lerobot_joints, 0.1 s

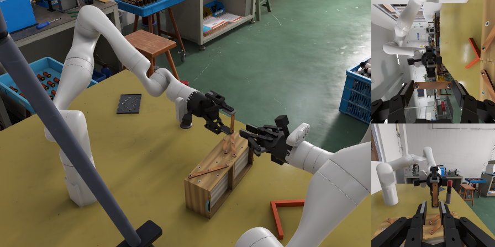R joints -19 51 -19 123 -81 75 -9, 416 -56 243, 0 100 -4, 100 0 1, 26. L joints -40 70 -61 121 -65 34 69, 421 26 242, -1 -100 -6, 4 6 -100, 73. Camera -348 -544 945, 57 56 -60, 68 -73 -4
{"right_j1.pos": -19.4, "right_j2.pos": 50.5, "right_j3.pos": -18.9, "right_j4.pos": 123.5, "right_j5.pos": -80.7, "right_j6.pos": 74.6, "right_j7.pos": -9.3, "right_grip.pos": 30, "left_j1.pos": -39.6, "left_j2.pos": 70.1, "left_j3.pos": -61.2, "left_j4.pos": 121.2, "left_j5.pos": -65.1, "left_j6.pos": 34.0, "left_j7.pos": 68.8, "left_grip.pos": 86}

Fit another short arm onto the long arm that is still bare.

{"right_j1.pos": -23.6, "right_j2.pos": 46.8, "right_j3.pos": -14.5, "right_j4.pos": 122.9, "right_j5.pos": -72.6, "right_j6.pos": 75.3, "right_j7.pos": -13.5, "right_grip.pos": 30, "left_j1.pos": -38.5, "left_j2.pos": 62.8, "left_j3.pos": -59.8, "left_j4.pos": 119.9, "left_j5.pos": -62.1, "left_j6.pos": 33.8, "left_j7.pos": 64.3, "left_grip.pos": 79}
